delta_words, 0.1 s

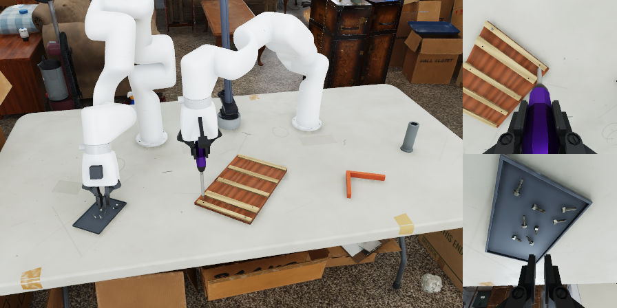R -390 793 920, 1 94 -34, 100 2 7, 10. L -91 641 966, 0 100 0, -98 0 -19, 27. Camera 861, 0 56 83, 100 0 0

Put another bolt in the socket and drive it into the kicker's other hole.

R left 7 down 10 near 3 cw 5 tipright 1 L up 1 close 26
